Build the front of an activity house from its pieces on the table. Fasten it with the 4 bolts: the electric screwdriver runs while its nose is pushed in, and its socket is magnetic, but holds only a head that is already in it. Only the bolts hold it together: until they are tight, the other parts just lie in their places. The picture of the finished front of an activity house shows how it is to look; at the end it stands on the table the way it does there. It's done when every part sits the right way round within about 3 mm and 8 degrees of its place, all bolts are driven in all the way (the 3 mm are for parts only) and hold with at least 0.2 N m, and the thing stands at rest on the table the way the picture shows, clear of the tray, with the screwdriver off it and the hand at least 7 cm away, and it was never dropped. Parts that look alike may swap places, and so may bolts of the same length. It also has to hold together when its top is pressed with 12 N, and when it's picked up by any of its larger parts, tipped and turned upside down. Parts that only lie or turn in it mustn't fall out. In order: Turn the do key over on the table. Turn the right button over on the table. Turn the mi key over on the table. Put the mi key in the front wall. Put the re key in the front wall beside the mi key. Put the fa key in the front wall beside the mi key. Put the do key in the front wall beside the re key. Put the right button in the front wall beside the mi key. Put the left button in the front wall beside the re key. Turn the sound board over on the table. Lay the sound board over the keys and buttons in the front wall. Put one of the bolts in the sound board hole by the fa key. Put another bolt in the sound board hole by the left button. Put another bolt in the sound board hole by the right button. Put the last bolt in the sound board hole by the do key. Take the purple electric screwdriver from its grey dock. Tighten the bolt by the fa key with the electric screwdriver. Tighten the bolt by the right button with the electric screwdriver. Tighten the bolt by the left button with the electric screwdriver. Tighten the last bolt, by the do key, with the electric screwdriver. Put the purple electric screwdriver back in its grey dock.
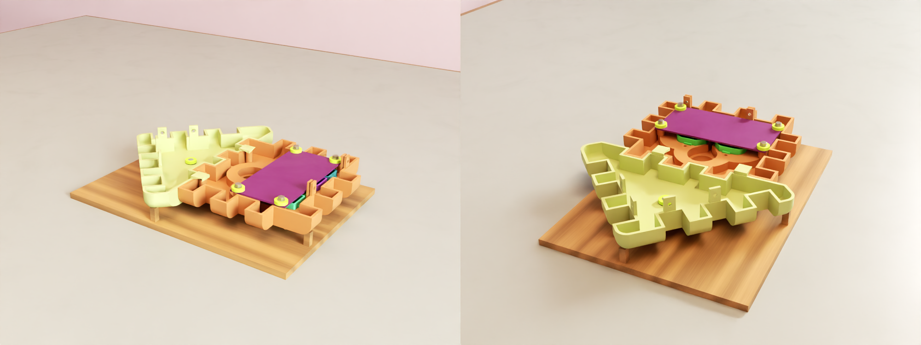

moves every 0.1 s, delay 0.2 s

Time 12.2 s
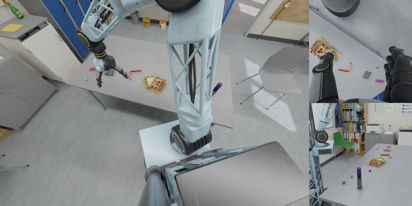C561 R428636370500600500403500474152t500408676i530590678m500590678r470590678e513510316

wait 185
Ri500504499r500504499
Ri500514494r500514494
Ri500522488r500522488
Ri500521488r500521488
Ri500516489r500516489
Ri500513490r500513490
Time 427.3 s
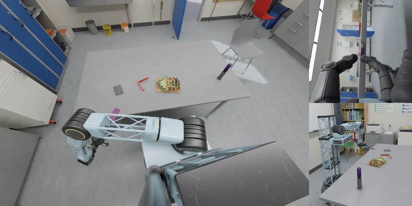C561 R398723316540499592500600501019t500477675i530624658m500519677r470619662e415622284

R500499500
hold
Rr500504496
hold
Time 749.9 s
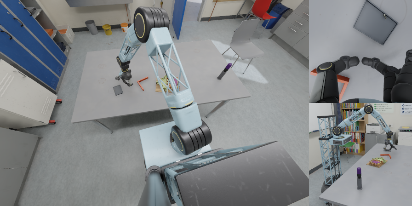C561 R424711417486599494416492554005t500485657i530624657m500513660r470624657e495558370

R454504482507470506500
R459503483506473506500
R466503484506477505500
R476502488505484503500
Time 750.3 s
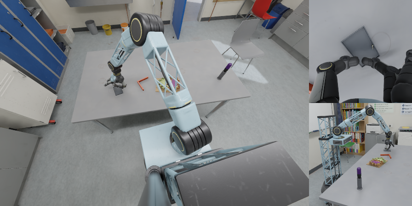C561 R405713410481598496402481510005t500485657i530624657m500513660r470624657e490563371

R484501491503490502500
R492500496501495502500
hold
hold
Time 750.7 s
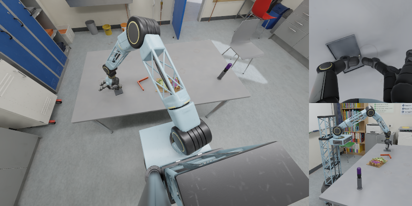C561 R397714406478598497403478491005t500485657i530624657m500513660r470624657e487565371

hold
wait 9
R500501499
R500504498
R501506498500501500500
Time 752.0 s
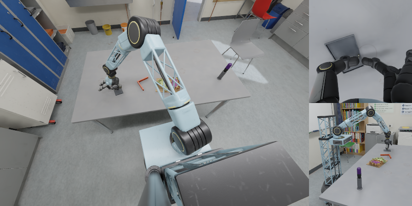C561 R397714406478597497403477491005t500485657i530624657m500513660r470624657e487565371

R501507498
R501505498
R501503499
hold
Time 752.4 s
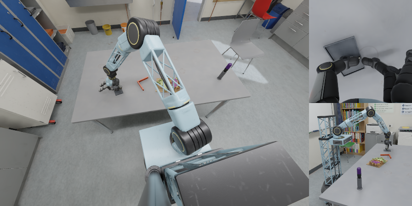C561 R397716405478597498403477492005t500485657i530624657m500513660r470624657e486566371

R500500500
hold
R500500500
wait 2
R500502500
hold
R500502499
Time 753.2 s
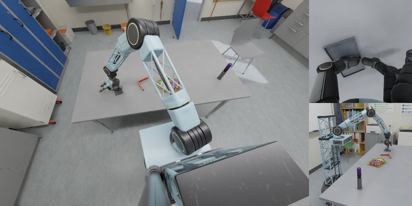C561 R397717405478597498403477492005t500485657i530624657m500513660r470624657e486567371

R501502500
hold
R500500500
Rt500499501
